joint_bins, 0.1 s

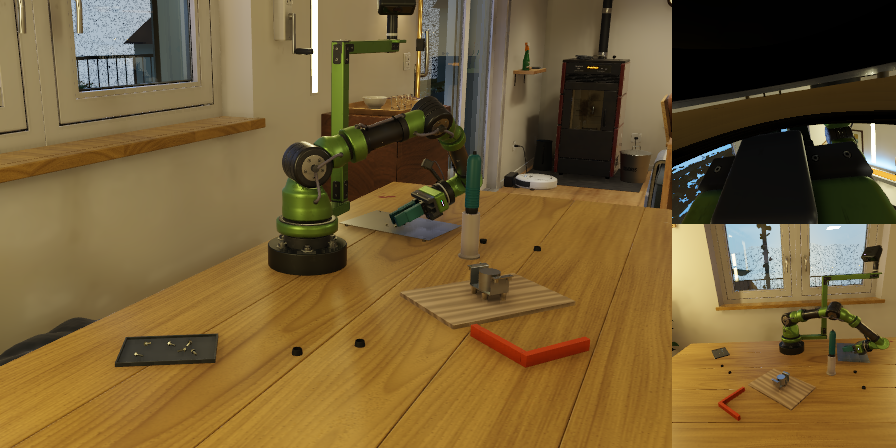R joints -48 70 32 71 -51 134 -18, 74 337 792, -62 -68 -40, 74 -67 0, 17. Camera 716 -1305 1244, -43 87 -26, 90 45 1

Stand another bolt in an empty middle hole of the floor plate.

132 121 129 133 126 132 125 76
